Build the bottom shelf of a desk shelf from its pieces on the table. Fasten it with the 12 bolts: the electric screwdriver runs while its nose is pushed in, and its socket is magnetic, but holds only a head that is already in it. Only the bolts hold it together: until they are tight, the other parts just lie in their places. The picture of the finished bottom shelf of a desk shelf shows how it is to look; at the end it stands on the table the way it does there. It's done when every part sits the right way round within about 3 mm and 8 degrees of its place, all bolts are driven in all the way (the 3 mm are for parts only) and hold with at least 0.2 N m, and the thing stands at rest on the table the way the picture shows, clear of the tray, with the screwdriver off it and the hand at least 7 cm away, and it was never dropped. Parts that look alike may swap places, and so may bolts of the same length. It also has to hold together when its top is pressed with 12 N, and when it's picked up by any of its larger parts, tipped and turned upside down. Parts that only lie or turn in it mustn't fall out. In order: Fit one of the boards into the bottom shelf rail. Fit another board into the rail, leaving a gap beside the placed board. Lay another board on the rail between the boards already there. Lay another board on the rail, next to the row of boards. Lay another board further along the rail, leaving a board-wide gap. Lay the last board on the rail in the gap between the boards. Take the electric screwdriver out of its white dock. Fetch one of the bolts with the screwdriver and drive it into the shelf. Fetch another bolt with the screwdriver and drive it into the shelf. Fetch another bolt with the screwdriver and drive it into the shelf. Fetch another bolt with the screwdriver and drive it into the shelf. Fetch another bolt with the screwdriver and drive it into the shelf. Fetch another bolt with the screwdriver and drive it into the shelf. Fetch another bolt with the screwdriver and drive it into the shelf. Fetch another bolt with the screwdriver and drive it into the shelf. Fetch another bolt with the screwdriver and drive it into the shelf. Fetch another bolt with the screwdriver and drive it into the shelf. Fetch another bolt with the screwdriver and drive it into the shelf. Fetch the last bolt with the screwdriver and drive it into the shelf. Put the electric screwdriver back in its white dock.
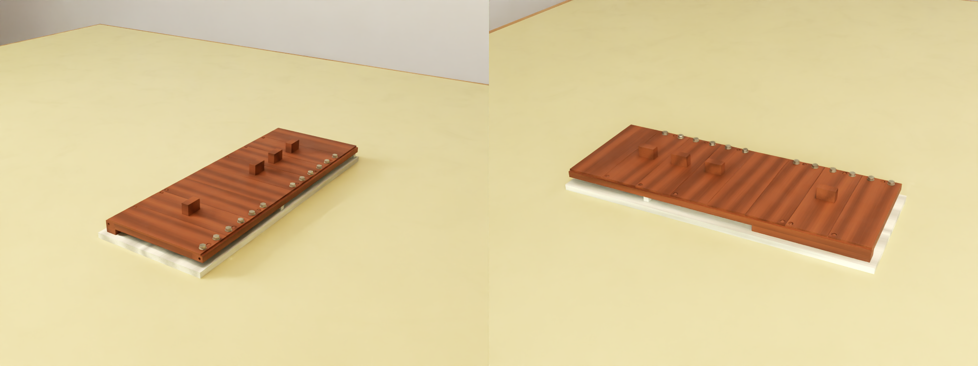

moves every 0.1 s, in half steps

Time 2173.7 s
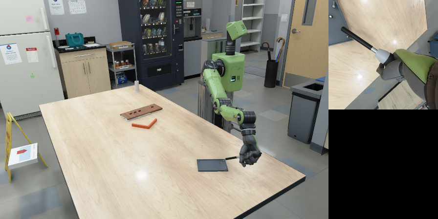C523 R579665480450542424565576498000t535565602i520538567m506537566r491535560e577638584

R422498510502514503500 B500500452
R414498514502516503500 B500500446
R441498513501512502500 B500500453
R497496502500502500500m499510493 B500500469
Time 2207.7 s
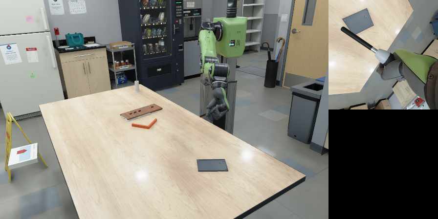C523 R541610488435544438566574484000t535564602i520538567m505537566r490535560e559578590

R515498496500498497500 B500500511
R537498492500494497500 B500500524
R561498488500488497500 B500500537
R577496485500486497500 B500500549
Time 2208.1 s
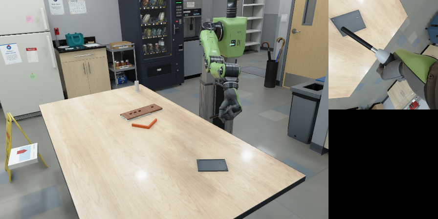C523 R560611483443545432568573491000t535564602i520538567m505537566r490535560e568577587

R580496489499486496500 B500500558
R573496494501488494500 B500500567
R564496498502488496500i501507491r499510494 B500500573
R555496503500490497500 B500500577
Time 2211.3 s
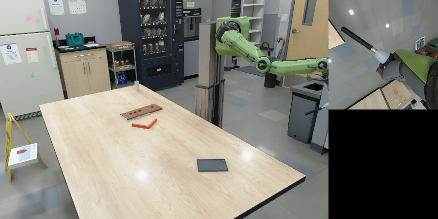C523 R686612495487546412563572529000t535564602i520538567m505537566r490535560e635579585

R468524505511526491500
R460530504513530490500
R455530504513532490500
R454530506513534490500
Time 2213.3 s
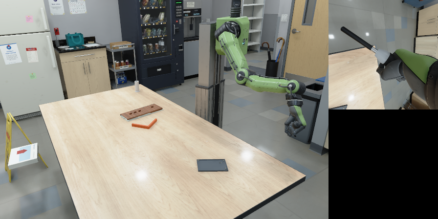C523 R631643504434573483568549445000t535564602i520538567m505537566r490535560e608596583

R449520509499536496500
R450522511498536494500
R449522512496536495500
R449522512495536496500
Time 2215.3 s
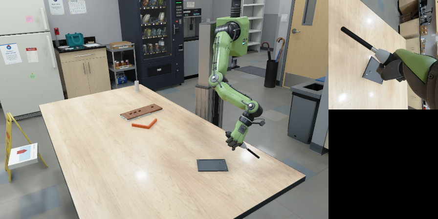C523 R572666523452581534462516409000t535564602i520538567m506537566r491535560e572603591

R438524531481532505500
R436524532482532506500
R434526536482530506500
R434528542481530508500
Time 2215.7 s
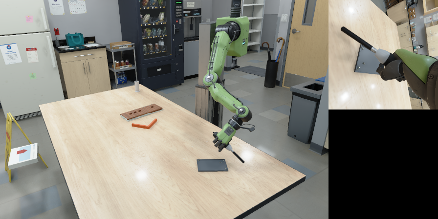C523 R558672530456583534441502419000t535564602i520538567m506537566r491535560e564604595

R430528544481530508500
R433526544483528508500
R444522539486522508500
R462514529489516506500
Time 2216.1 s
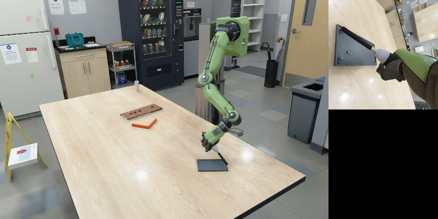C523 R545678538457584532428489432000t535564602i520538567m506537566r491535560e558605600

R481506515
hold
hold
hold
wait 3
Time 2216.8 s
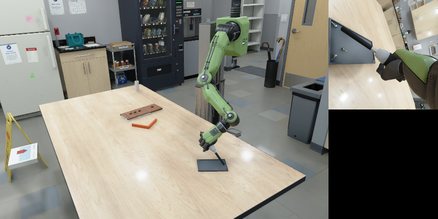C523 R544678539457584532427488433000t535564602i520538567m506537566r491535560e557605601

hold
hold
hold
hold
Rr499510494
hold
Rm499510494
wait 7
Rm500510493
hold
hold
hold
hold
hold
Rm501510493r499509493
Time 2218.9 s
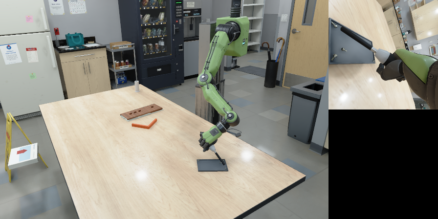C523 R544678539457584532427488433000t535564602i520538567m505537567r490535560e557605601

hold
hold
hold
hold
Ri500507491
Rm499510494
hold
hold
hold
hold
hold
hold
hold
Ri501507491
hold
hold
hold
Rm500510493
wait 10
Rm501510494
hold
hold
Ri501506491
hold
Rm499510494
hold
hold
hold
hold
hold
Rm500510493
hold
hold
hold
hold
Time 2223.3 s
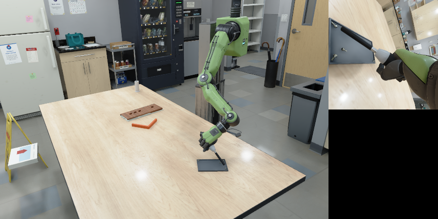C523 R544678539457584532427488433000t535564602i520538567m505537566r490535560e557605601

R506502501498504497500
R510508503498506497500r499510494
R510512503499506496500
R506512501499504496500
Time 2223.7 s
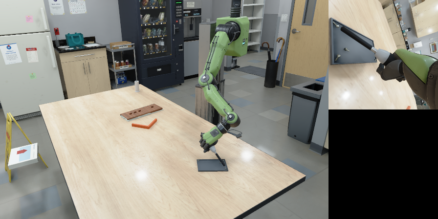C523 R545680540459585533424489436000t535564602i520538567m505537566r490535560e558606601

R503508498
R503506498500502497500
R503504498
R504502499
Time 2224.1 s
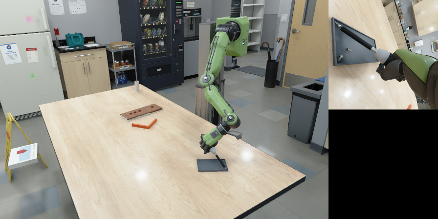C523 R545682540461586534423490437000t535564602i520538567m505537566r490535560e560606600

R505500496500500497500
R505500496
hold
hold
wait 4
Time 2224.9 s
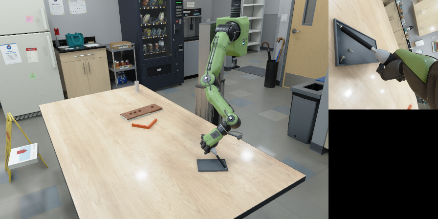C523 R546682539462586534423491437000t535564602i520538567m505537566r490535560e561606600

hold
hold
hold
hold
Rr500509493
Ri500507491
hold
hold
hold
hold
Rr499509493
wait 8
Ri501506491
hold
Rm500511494
hold
hold
Rr499509494
hold
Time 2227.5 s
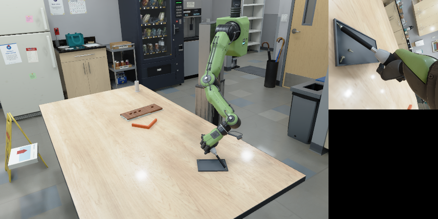C523 R546682539462586534423491437000t535564602i520538567m506537567r491535560e561606600

hold
hold
Rm500510493
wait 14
Rr499509493
hold
hold
hold
Rm499510493
hold
hold
hold
hold
hold
hold
Rm500510494
hold
hold
hold
hold
hold
Rm501510493
hold
hold
hold
hold
hold
Rm499510494
hold
R500496497499498498500
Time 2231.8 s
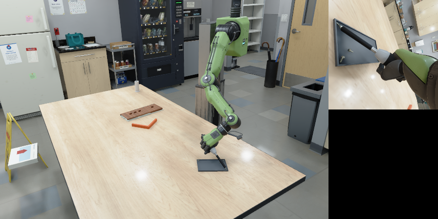C523 R546682539462586534423491437000t535564602i520538567m505537567r490535560e561606600

R499492493499496498500
R499494493
R502496496
R505498496
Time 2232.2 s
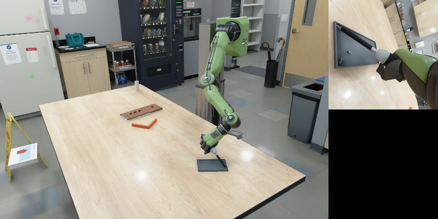C523 R546681538461586533424491435000t535564602i520538567m505537567r490535560e561606599

R505498496
R505500496
R505500496500500497500r500510494
R505498496
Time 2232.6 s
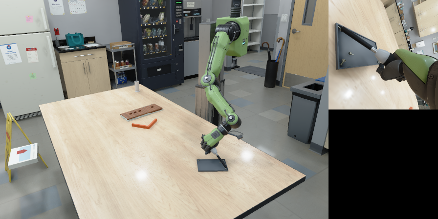C523 R546681537462586534424492435000t535564602i520538567m505537567r490535560e562606599

R505498496m500510493
R505498496500502497500
R506498495
hold
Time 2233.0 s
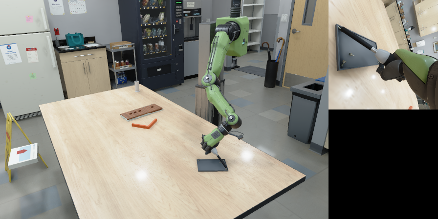C523 R547681537463586534423492436000t535564602i520538567m505537567r491535560e563606598

R505500496
hold
R503502498r499509493
R502502499
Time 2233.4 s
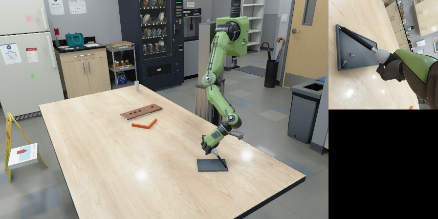C523 R547682537463586534423492436000t535564602i520538567m505537566r491535560e563606598

hold
R500500497
hold
R503498498503500500500
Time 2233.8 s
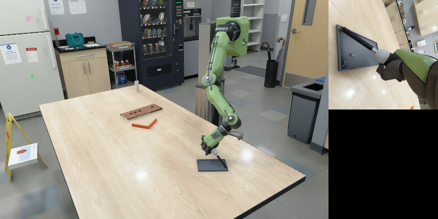C523 R547682537463587534423492436000t535564602i520538567m505537566r490535560e563606598

hold
R503496498
hold
R503496498
R504494495503500500500m501510494
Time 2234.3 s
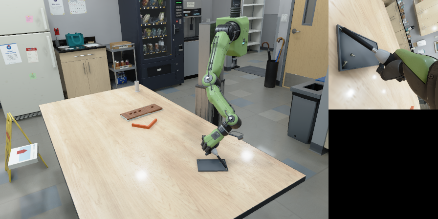C523 R547682537464587534423493436000t535564602i520538567m505537566r491535560e564606598

hold
R505494496
R505494496
R505494496
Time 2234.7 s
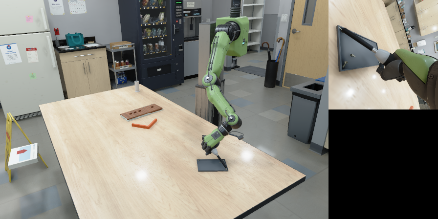C523 R547682536463586534423493436000t535564602i520538567m506537567r491535560e564606598

R506494495m500510493
R505494494
R505494494
hold
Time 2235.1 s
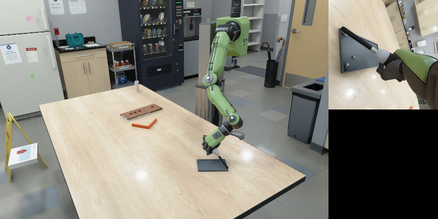C523 R548681535463586535423493436000t535564602i520538567m506537566r491535560e564605597

hold
R498496504i500507491m499510494
R498498504
R497498502498500501500
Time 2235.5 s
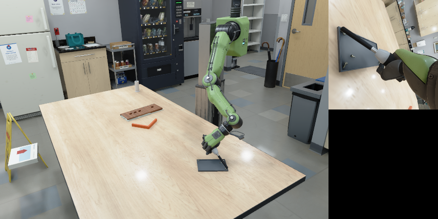C523 R547681536463586535423493436000t535564602i520538567m505537567r491535560e564605597

R498496504r499509494
R498494504498498501500
R496494505498498501500
R496494505497498502500m500510493
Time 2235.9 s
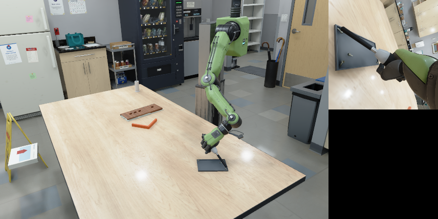C523 R546680537461586534424491436000t535564602i520538567m505537567r490535560e562605599

R498494504
R500494503498498501500i501507491
R500496503
hold
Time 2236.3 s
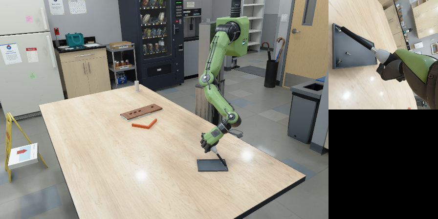C523 R546679538460585533425490435000t535564602i520538567m505537567r490535560e560605600

R502498499
hold
hold
hold
hold
Rr499509493
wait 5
Ri501506491
hold
hold
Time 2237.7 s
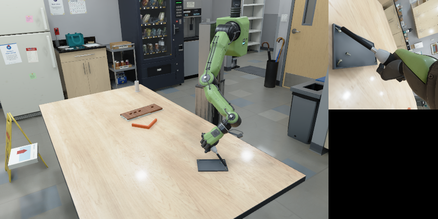C523 R546679538460585533425490435000t535564602i520538567m506537566r490535560e560605600

hold
hold
hold
hold
Rm501510493
hold
hold
hold
hold
Rm499510493
hold
hold
hold
hold
hold
Rm500510494
hold
hold
hold
hold
hold
Rr500510494
hold
hold
Rm500510493
hold
Rr499509493
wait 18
Rr499509494
hold
hold
hold
Ri500507491
hold
hold
Rr499509493
hold
hold
hold
hold
hold
hold
Ri501506491
hold
hold
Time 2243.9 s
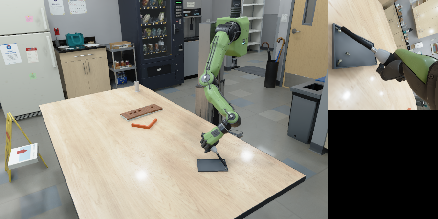C523 R546679538460585533425490435000t535564602i520538567m506537566r490535560e560605600

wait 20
R502492499497498500500
R500480497497498502500
R499470498495496504500
R497468500496496505500m499510493
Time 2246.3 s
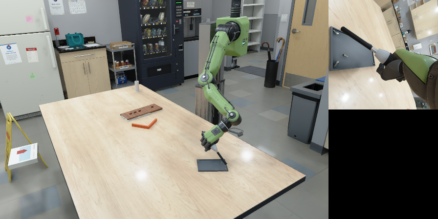C523 R546676537457585530426487434000t535564602i520538567m506537566r490535560e557604600

R497468500496496505500
R499468498495496504500
R505476494494494502500
R513492487492490496500
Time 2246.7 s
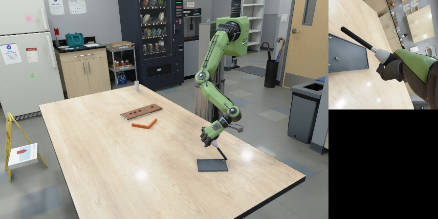C523 R545670537453584527429482432000t535564602i520538567m505537566r490535560e553602601

R525510480490486487500
R535520473488482481500m500510493
R544522468484478477500
R548522470483476475500
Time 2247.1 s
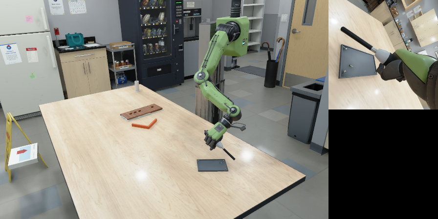C523 R552673531461591513437484424000t535564602i520538567m505537566r490535560e552602602

R549520472483476475500
R550518474485478474500
R550514474485478474500
R553512477485478474500m501510494
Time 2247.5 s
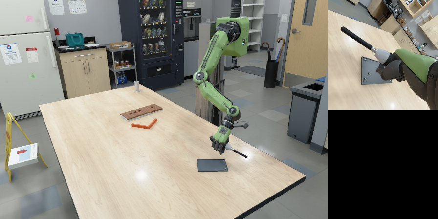C523 R562678524477597498447485416000t535564602i520538567m505537566r490535560e550602603

R552508479484478472500
R552506482485480471500
R551504484486480473500
R552502485486480473500
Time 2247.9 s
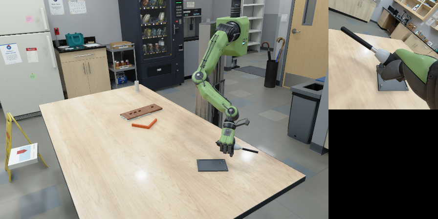C523 R574679519497599486458486411000t535564602i520538567m506537567r490535560e549603605

R553498489488480471500
R552496492488480471500
R552494495488480471500m499510493r500509493
R553492497489480470500
